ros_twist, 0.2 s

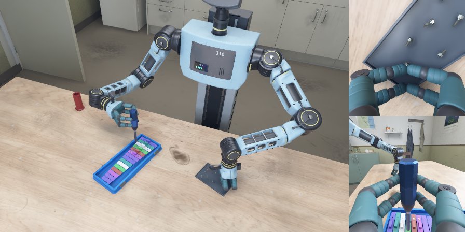R 425 -222 189, 17 98 -5, 99 -17 0, 21, tips 19 -17 128, 19 20 131, -19 21 131, -19 -17 129. L 420 220 -3, -5 8 -100, -87 -49 0, 0, tips 18 7 109, 19 -6 109, -19 -7 109, -19 7 109. Base. Camera 1144 276 987, -68 -29 -67, -42 91 3

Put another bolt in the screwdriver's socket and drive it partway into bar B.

right_twist: {linear: {x: 0.000, y: 0.000, z: 0.000}, angular: {x: 0.00, y: 0.00, z: 0.00}}
right_gripper: {position: 0.006}
right_thumb: {thumb_x: 0.000, thumb_y: 0.000, thumb_z: 0.000}
right_index: {index_x: 0.000, index_y: 0.000, index_z: 0.000}
right_middle: {middle_x: 0.000, middle_y: 0.000, middle_z: 0.000}
right_ring: {ring_x: 0.000, ring_y: 0.000, ring_z: 0.000}
left_twist: {linear: {x: 0.000, y: 0.000, z: 0.000}, angular: {x: 0.00, y: 0.00, z: 0.00}}
left_gripper: {position: 0.000}
left_thumb: {thumb_x: 0.000, thumb_y: -0.019, thumb_z: -0.012}
left_index: {index_x: 0.000, index_y: 0.028, index_z: -0.017}
left_middle: {middle_x: 0.000, middle_y: 0.030, middle_z: -0.018}
left_ring: {ring_x: 0.000, ring_y: -0.030, ring_z: -0.018}
cmd_vel: {linear: {x: 0.000, y: 0.000}, angular: {z: 0.00}}
